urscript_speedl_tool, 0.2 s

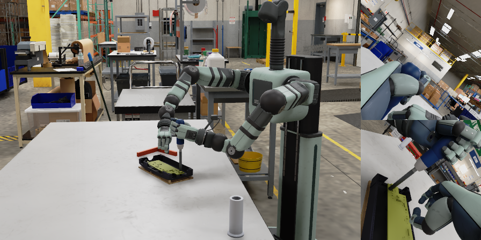R -59 504 1645, -3 95 -32, -6 -32 -95, 4, tips 15 27 90, 15 51 91, 6 37 62, -8 34 56. L -39 373 1631, -69 -19 69, 66 20 72, 0, tips 31 -54 86, 16 -29 65, 5 -27 63, -7 -23 60. Base. Camera 589, 0 22 98, 100 1 0

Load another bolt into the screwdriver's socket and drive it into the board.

speedl(in_tool([0.000, 0.000, 0.000, 0.00, 0.00, 0.00]), a=5) # right
rq_move(242) # right
set_thumb([0.000, 0.000, 0.000]) # right
set_index([0.000, 0.000, 0.000]) # right
set_middle([0.000, 0.000, 0.000]) # right
set_ring([0.000, 0.000, 0.000]) # right
speedl(in_tool([0.016, -0.007, -0.002, 0.00, 0.00, 0.00]), a=5) # left
rq_move(255) # left
set_thumb([0.000, 0.000, 0.000]) # left
set_index([0.000, 0.000, 0.000]) # left
set_middle([0.000, 0.000, 0.000]) # left
set_ring([0.000, 0.000, 0.000]) # left
set_base([0.000, 0.000, 0.00])
